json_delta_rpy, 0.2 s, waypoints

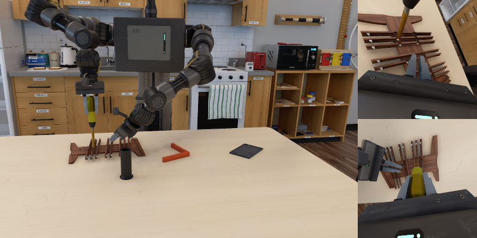R 478 -200 194, 1 1 -100, 34 -94 0, 29. L 449 -119 67, -38 -68 -63, -93 28 26, 8. Base. Camera 1677 187 503, -96 -2 -27, -3 100 2

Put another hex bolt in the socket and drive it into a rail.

{"right": {"position": {"x": 0.1, "y": -0.1, "z": 0.4}, "grip": 0.00}, "left": {"position": {"x": 10.3, "y": 34.0, "z": 6.4}, "rotation": {"roll": 10.2, "pitch": 8.4, "yaw": 11.8}, "grip": 0.08}, "base": {"forward": -0.2, "left": 0.0, "turn_left": 0.0}}
